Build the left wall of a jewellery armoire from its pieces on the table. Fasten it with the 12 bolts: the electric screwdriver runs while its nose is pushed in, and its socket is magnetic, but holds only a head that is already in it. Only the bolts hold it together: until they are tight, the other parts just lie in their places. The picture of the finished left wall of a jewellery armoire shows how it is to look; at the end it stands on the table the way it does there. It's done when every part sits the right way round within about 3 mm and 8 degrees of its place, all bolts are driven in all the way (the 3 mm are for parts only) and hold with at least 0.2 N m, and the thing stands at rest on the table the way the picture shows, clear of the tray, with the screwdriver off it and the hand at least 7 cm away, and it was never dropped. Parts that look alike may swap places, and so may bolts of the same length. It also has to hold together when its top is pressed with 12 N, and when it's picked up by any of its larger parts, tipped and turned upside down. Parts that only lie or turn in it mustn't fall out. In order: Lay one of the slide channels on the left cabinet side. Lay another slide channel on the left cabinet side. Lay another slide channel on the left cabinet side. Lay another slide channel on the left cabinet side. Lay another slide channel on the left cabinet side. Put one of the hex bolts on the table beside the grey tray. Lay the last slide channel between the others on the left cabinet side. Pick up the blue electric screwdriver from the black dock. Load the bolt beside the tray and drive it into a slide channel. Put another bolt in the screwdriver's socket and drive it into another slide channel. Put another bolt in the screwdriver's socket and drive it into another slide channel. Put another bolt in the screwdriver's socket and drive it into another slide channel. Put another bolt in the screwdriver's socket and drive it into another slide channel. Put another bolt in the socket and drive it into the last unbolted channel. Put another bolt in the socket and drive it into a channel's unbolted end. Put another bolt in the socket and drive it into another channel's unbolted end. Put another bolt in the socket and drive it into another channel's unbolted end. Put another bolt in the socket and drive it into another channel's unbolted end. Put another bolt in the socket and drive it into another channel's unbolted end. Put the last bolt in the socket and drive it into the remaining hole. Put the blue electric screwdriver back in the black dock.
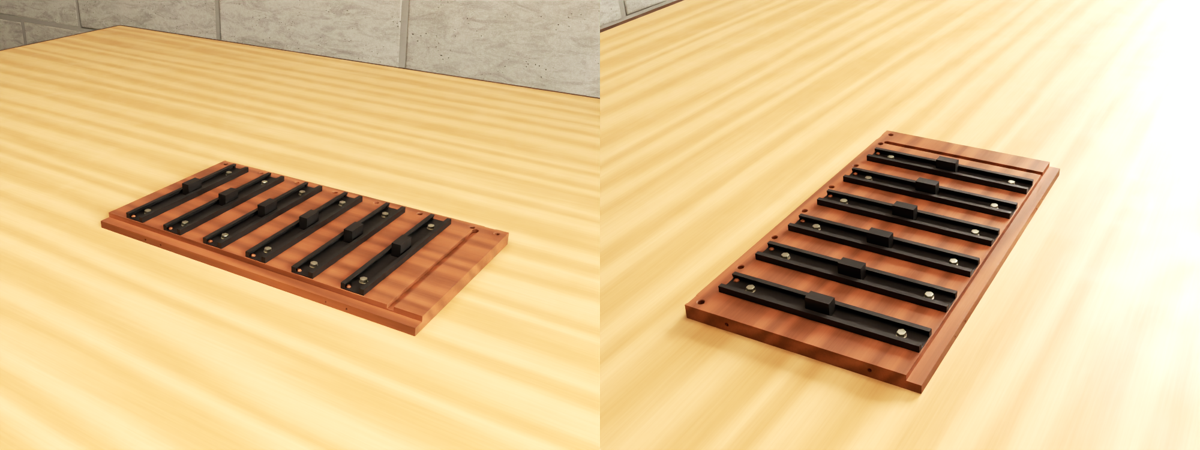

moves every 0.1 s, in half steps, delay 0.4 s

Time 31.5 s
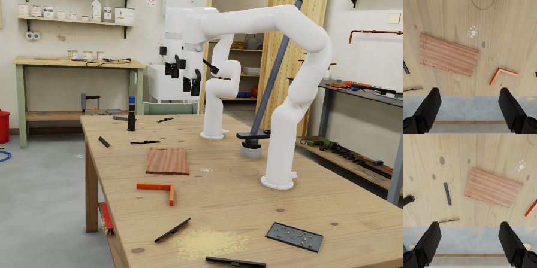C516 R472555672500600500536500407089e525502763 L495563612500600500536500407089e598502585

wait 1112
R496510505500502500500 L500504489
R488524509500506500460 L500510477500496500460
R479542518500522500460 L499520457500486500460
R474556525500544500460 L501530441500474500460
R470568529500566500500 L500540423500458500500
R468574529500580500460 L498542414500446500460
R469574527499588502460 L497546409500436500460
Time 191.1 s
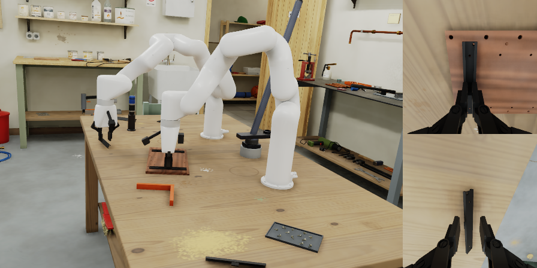C516 R398634675500600500414500449033e485524713 L478634605500600500492500600007e558506600

R490496492
R489496496
R491496495
R491496495
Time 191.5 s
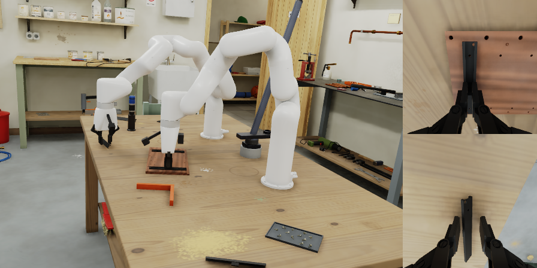C516 R398636674500600500414500449033e484525712 L478635605500600500492500600007e557507600

R491496495
R489494494
R489496494
R491500495
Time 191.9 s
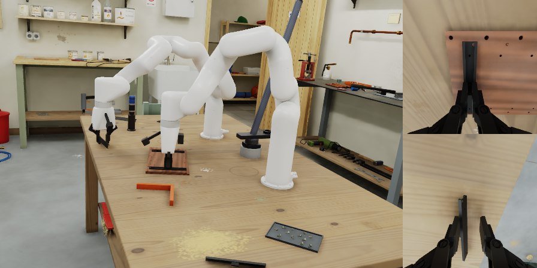C516 R396635673500600500414500449033e483526711 L478635605500600500492500600007e557507600

R491502497
R491498501
R494492511
R494488521e505492504
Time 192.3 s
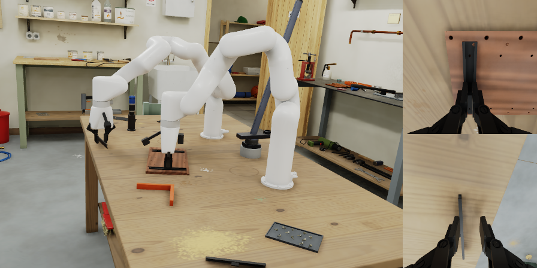C516 R394634672500600500414500449033e482528711 L478635605500600500492500600007e557507600

R494492534500500500483
R495498532
R495496526
R498498512
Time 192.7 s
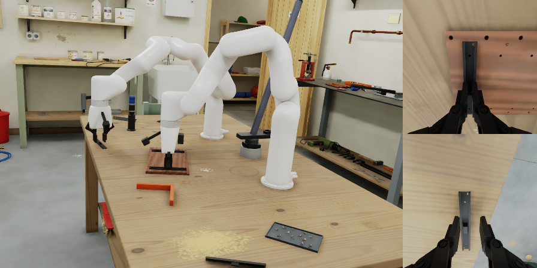C516 R393633673500600500414500449033e481528711 L478635605500600500492500600007e557507600

hold
R500500500
hold
hold
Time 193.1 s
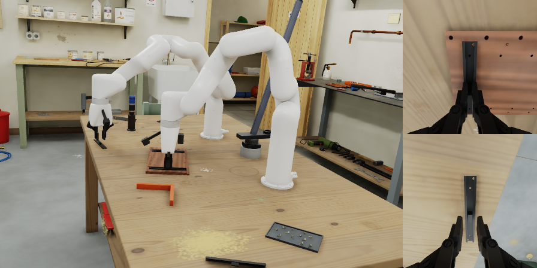C516 R392633678500600500414500449023e482527713 L478635605500600500492500600007e557507600

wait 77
R500504500 L500504500500500500515
R500514500 L500504500500500500509
R500524500 L500498500
R500524500 L501484498
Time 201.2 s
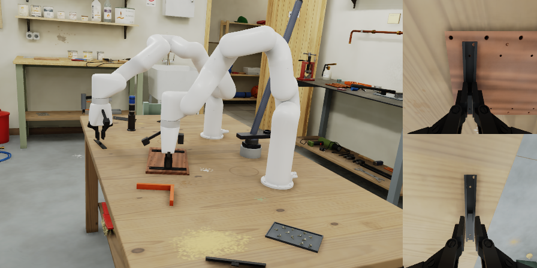C516 R392632679500600500414500449016e482526713 L478635605500600500492500600007e557507600

R500518500500500500484 L501466496500500500517
L504448484
L515444465
L523454436500502500500
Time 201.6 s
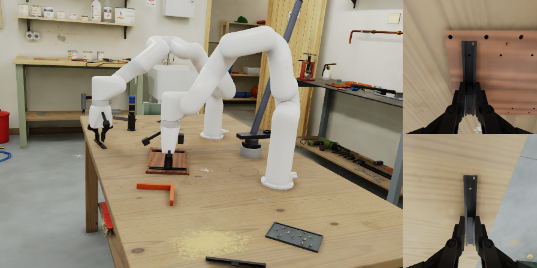C516 R392636679500600500414500449016e481528712 L478635605500600500492500600016e557507600

R500500500 L531472416
L534488406501502498500
L535496404501502498500
L535502404500504500500
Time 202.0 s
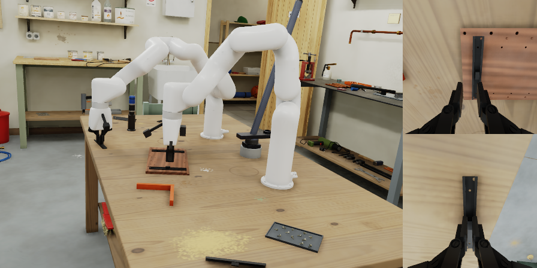C516 R392637679500600500414500449008e480529712 L479625602500600500492500600023e565504597

L535504404500504500500
L533502404
L534500402498502499500
L533498405498504499500
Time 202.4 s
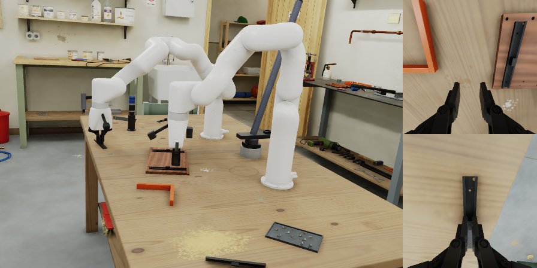C516 R392638679500600500414500449007e480529712 L487622580500600500495500600033e573502592

L534498406500504500500
L537496400500504500500
L536496402
L538496403500504500500
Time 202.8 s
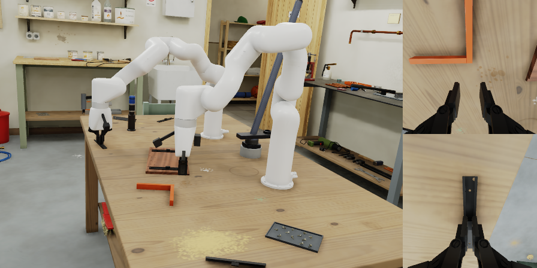C516 R392638679500600500414500449007e480529712 L493622562500600500497500600033e576502589

L540498404
L537498405500504500500
L534500406498504499500
L535500404498502499500e460510487
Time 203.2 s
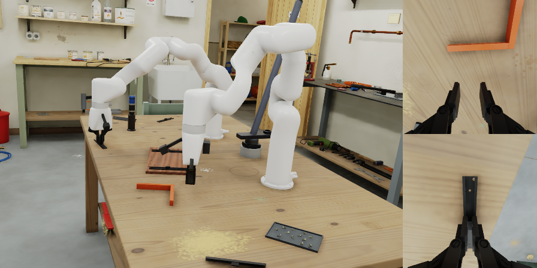C516 R392638679500600500414500449007e480529712 L502621539500600500500500600033e575502587

L533500405500504500500
L532500401
L534500402498502499500
L536500402498504499500
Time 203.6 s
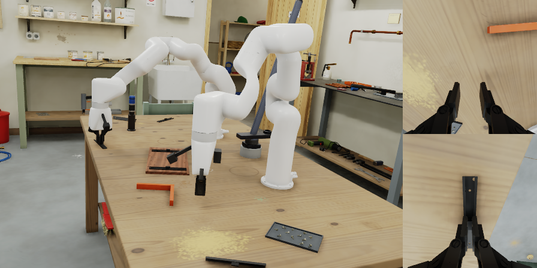C516 R392638679500600500414500449007e480529712 L510621518500600500503500600033e571503584

L536500402
L534502406499502502500
L535506404499504502500
L541502400
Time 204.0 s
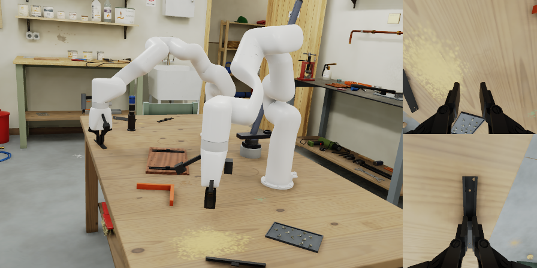C516 R392638679500600500414500449007e480529712 L516621500500600500505500600033e561507579

L536502407500502500500
L536508409500502500500
L530522417500502500500
L519538443
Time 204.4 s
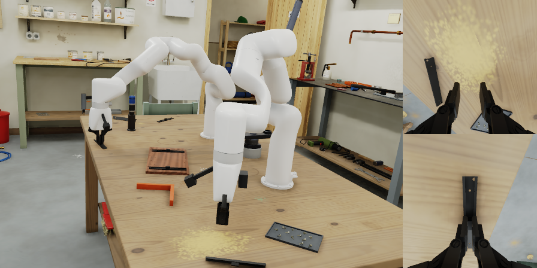C516 R392638679500600500414500449007e480529712 L525622476500600500508500600033e553513569

L508548471
L504544489e487522484
L501528496497500501500
L496512500
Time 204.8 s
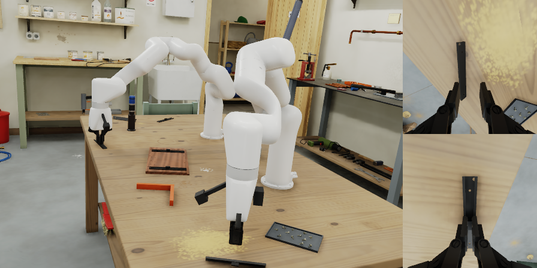C516 R392638679500600500414500449007e480529712 L532625458501600500509499600033e550522555

hold
L500500500
hold
hold
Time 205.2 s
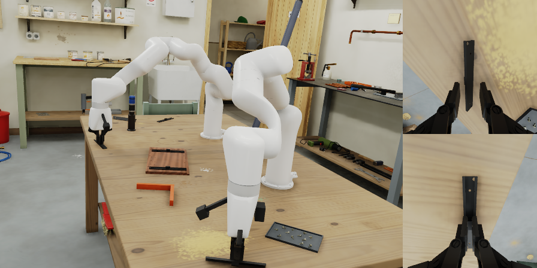C516 R392638679500600500414500448007e480529712 L532632455500600500510500600033e548527551

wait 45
R500488500500502500500 L489500502
R500472500 L475500504
R501450498500510500500 L463504503
R510438495500522500500 L465510502
R535436487500534500500 L476514502
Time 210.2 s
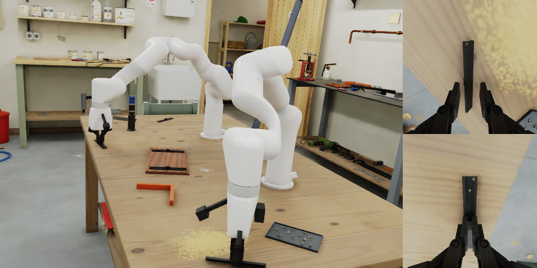C516 R392638679500600500414500449007e480529712 L532633455500600500510500600033e548527551

R566444477500544500500 L489518502
R588466468501554498500 L502514505
R592484464503560499500 L504504508
R596496465503566499500e560472499 L500496511
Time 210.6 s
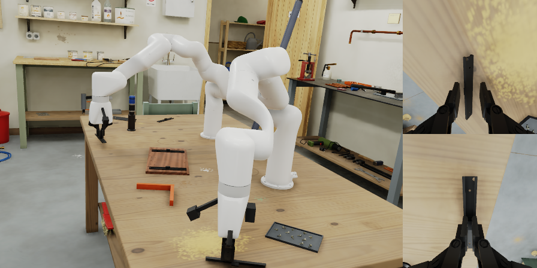C516 R392628678500600500410500456007e483525714 L526634456500600500510500600033e546529551

R596500465500568500500 L500494511
R595502467500572500500 L500496511
R597502467500574500500 L502496511
R597500463500572500500 L500496511
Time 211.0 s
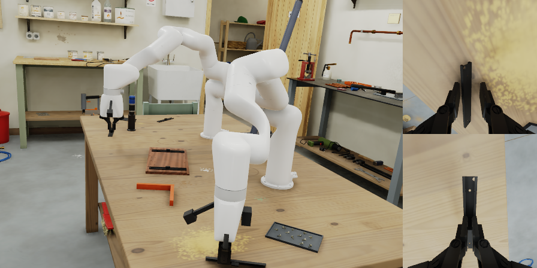C516 R409620672500600500400500493007e496515715 L525636457500600500510500600033e545530551

R593500466501572498500 L500494511
R598500466501572498500 L502498511
R600498466500570500500 L502500511
R598498466500566500500 L502500511
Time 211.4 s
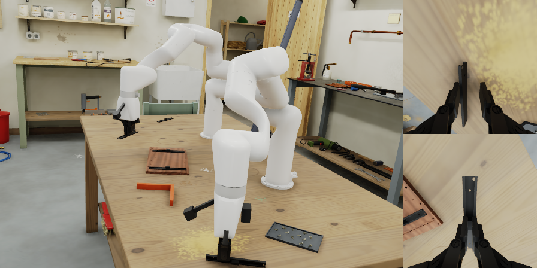C516 R429620664500600499410500544007e507510717 L525635460500600500510500600033e546528553

R595500467501560498500 L503502510
R593510466501554498500 L506494502
R583522471500546500500 L514490497
R563540478500534500500 L523490489
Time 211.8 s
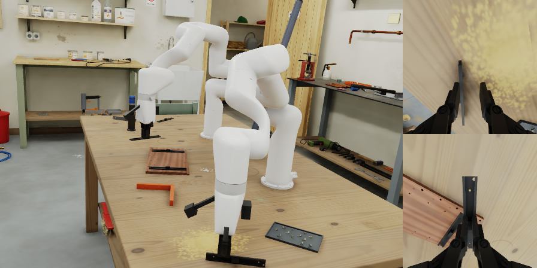C516 R450620657500600500445500583007e515506722 L525635462500600500510500600033e546526554

R536554488500520500500e516512463 L533494485500500500483
R513550499500510500500 L529496485
R503534499 L519496490
R497516501 L508498495
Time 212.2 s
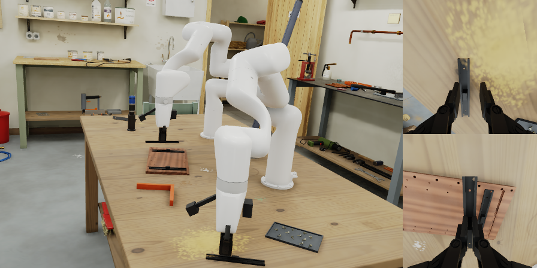C516 R469622650500600500482500598007e520505724 L527634463500600500510500600033e547525555

R499506502
hold
hold
hold
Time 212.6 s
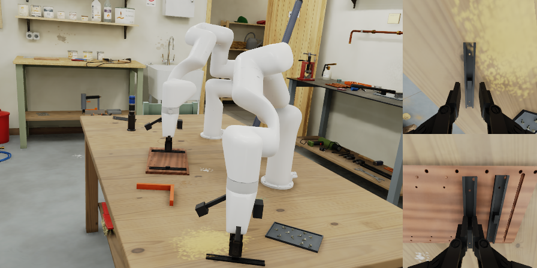C516 R474631649500600500492500600007e522507717 L532633460500600499510501600030e549524554

hold
R500500500500502500500
hold
hold
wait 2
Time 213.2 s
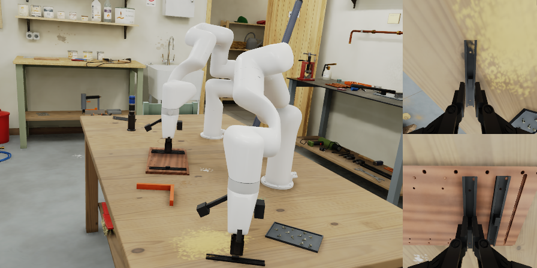C516 R474633649500600500491500600007e522507717 L533633459500600500510500600016e549524554

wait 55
R500504500 L500510500
R499508502 L500522500
R499510502 L501526503
L499520502500500500484
R500502500 L501510498
R500502500
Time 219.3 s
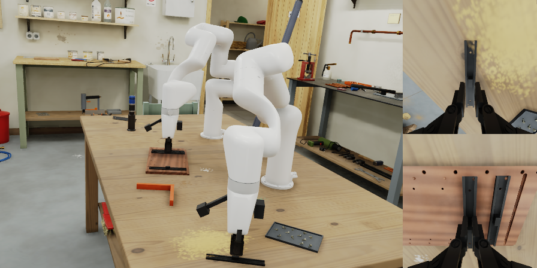C516 R474633649500600500492500600007e522508716 L533633459500600499510501600016e549525553

hold
R499502502
R499504502
hold
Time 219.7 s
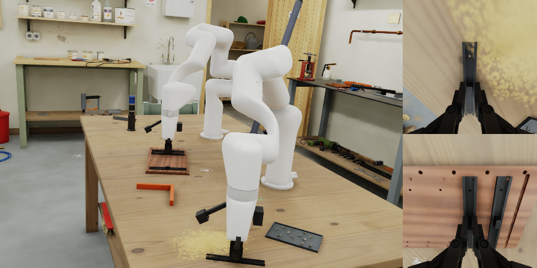C516 R474634649500600500492500600007e521508716 L533637460500600500510500600016e548526552

hold
hold
R499504502
hold
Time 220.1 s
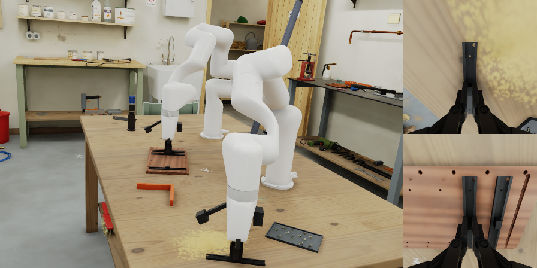C516 R474634649500600500492500600007e521508716 L533638460500600500510500600007e548526552

hold
hold
hold
hold
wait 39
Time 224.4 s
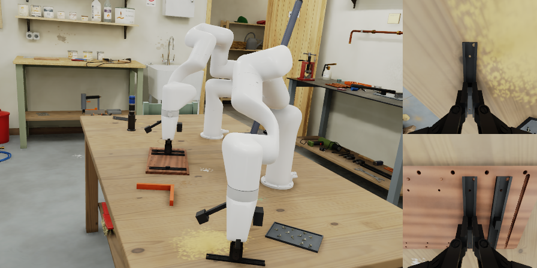C516 R474635649500600500492500600007e521508715 L533637460500600500510500600007e548526552

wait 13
R499500502
hold
hold
R499500502
R499502502
hold
hold
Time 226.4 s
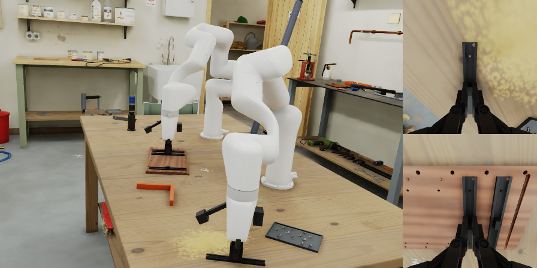C516 R474635649500600500492500600007e521508715 L533637460500600500510500600007e548526552

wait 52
R499502502500500500515 L500492500
R499502502500500500509 L499478502
R499494502 L499458504
R501478503 L497440508e506476525
R501452496500500500519 L491436524
R501432496 L479442552500498500500
R501416496500502500500 L472462577
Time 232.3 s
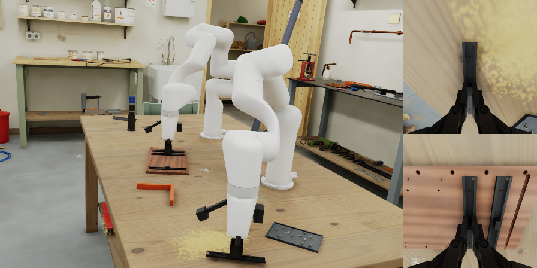C516 R474635650500600500492500600010e521508716 L533634460500600500510500600007e548525553

R501404498 L466484592503498499500
R500398500501502498500 L467496596503496499500
R499392502501504498500 L464496598
R497394508 L463494595500498500500
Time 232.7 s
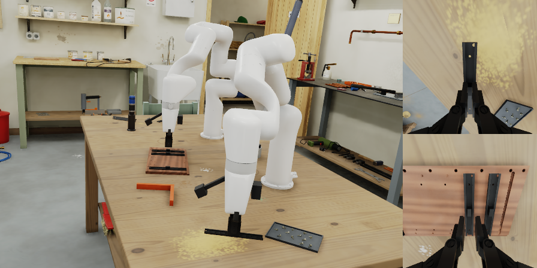C516 R474624650500600500493500600021e521505722 L530622468499600499509501600007e551518561

R495394513502502501500 L462498599501498498500
R481412534502504501500 L462498599501496498500
R470440557 L463500595
R457468578501504498500e489504566 L466498592502496501500
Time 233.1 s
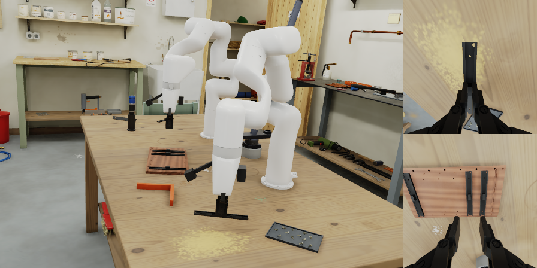C516 R474605650500600499495501600033e520502737 L523620486500600500507500600007e557509573

R451486588501504498500 L463500600
R449498592503504499500 L467500596500498500500
R451500593503504499500 L467502596500496500500
R448498594500504500500e503514561 L463500600
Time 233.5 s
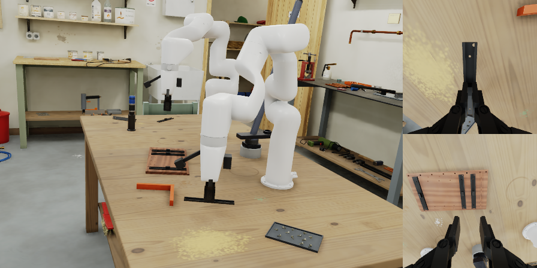C516 R469586659499600499497501600033e519501750 L515620509500600500504500600007e566504581

R452502591500504500500 L465500596500496500500
R451502593502506501500 L465500596502496501500
R450502595e514514543 L462502597502496501500
R452500595502504501500 L462500597
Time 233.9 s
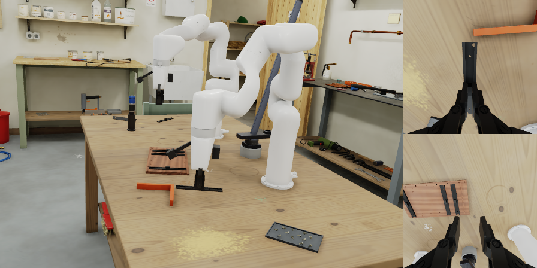C516 R458585679500600499501501600033e518503764 L507620530500600500502500600007e575502585

R452502597500506500500 L462498597500498500500
R454502592500506500500e513512528 L465498596500496500500
R453502593 L465500596
R454498592502504501500 L465502596500496500500
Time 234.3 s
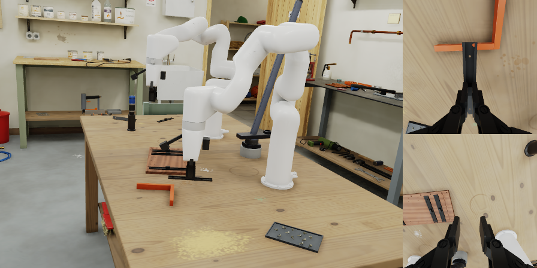C516 R448585699500600499503501600033e520506775 L500620551500600500499500600007e579501587

R450498595502506501500e507506511 L464504598
R452498591 L467502596502498501500
R454498592500506500500 L465500600502498501500
R457498589e497502501 L464498598500496500500
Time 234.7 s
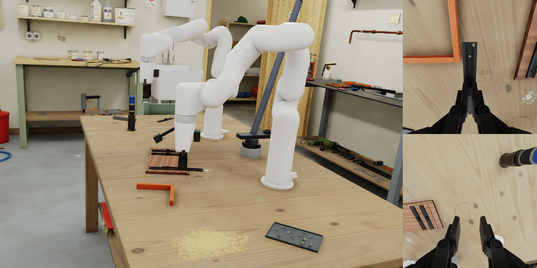C516 R439586717500600499507501600033e524509781 L493620569500600500497500600007e578501589

R452498595502506501500 L463496601
R450500597e485500499 L465502596500498500500
R450502595500504500500 L467514590
R452504597500506500500 L478534571
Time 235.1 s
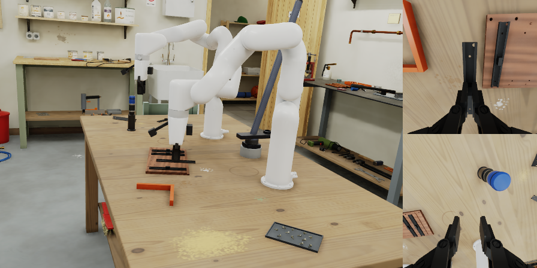C516 R428585739500600499511501599033e525510783 L485621592500600500494500600007e574502593

R449500592e470502500 L486548544502498501500
R452498591502504501500 L496550516e466514522
R450498595502506501500 L500540506
R451498593 L500524500
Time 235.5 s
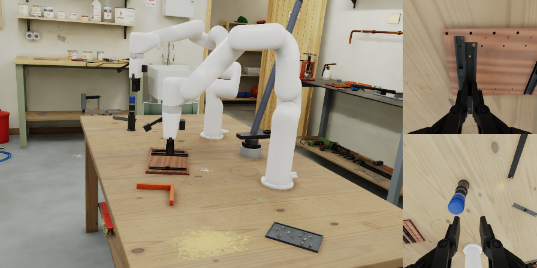C516 R418586760501600499514501599033e522510783 L478623612500600500493500600007e566504598

R451502593499504502500 L501512498499500502500
R453512593500506500500
R453528581 L500498500
R463552561502502501500
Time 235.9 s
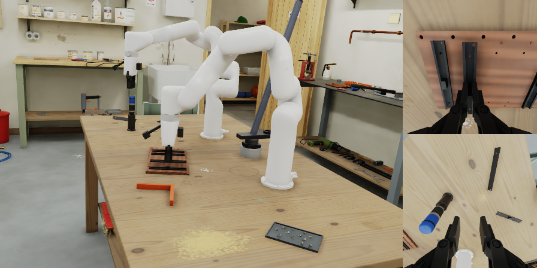C516 R408585779500600500517500599033e515511783 L477632617500600501492499600007e558506602

R477582539501504503500
R488600515501504503500
R497604501
R499598497501502503500
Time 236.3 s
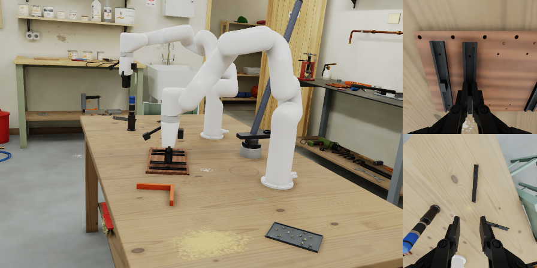C516 R398589798501600499520500598033e505518790 L477633616500600500492500600007e558507603

R500602496
R501598496500502500500
R499584497
R497562497
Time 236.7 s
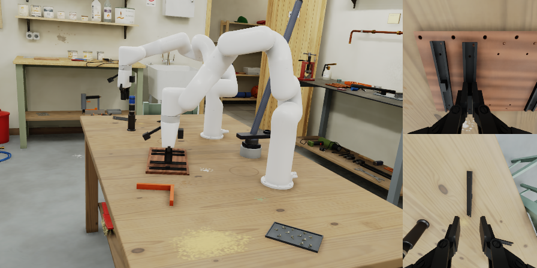C516 R396609803501600500523500597033e500525796 L477633616500600500492499600007e558507603

R501542496
R501522498
hold
hold
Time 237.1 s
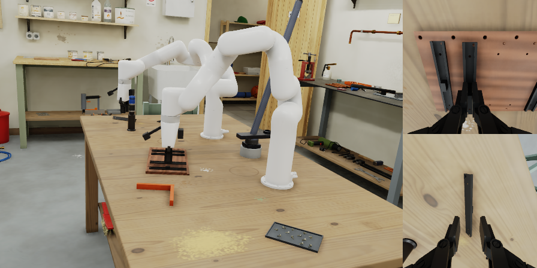C516 R396628803501600500524500597033e497532800 L477633616500600500492500600007e558507603

hold
hold
hold
hold
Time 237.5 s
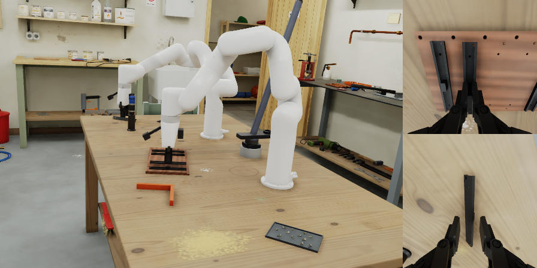C516 R396633802500600500524500597033e495534801 L477633616500600501492499600007e558507603

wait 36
R494500500 L500504500
R480502501 L500508500498500499500
R468504501 L500510500
R463508503
R471512502 L500502500
R487518501 L500502500
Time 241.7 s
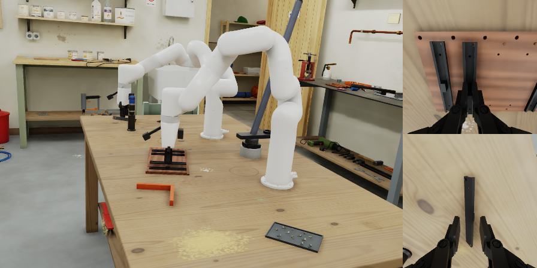C516 R395633802500600500524500597033e495534801 L477633616500600500492500600007e558507603

R496516500
R498506493 L500502500
R497496490 L500502500
R498496489 L500504500
